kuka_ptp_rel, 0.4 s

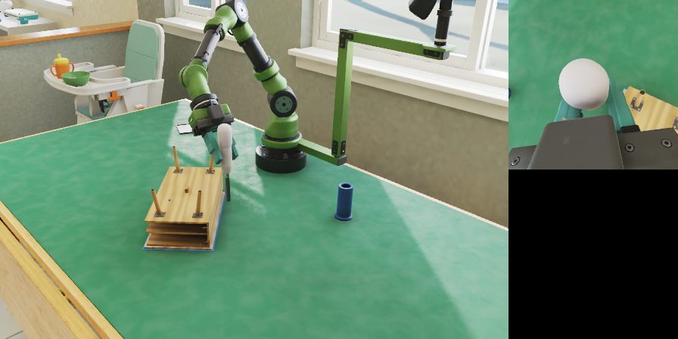R joints 36 27 61 104 10 50 -92, 410 234 221, 10 70 -71, 99 -14 0, 33. Camera 1105 1139 717, -59 -68 -42, -76 66 0

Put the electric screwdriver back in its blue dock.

PTP_REL {A1 4.87, A2 -4.59, A3 11.12, A4 6.74, A5 1.66, A6 6.03, A7 -8.82}
GRIP(0.0)
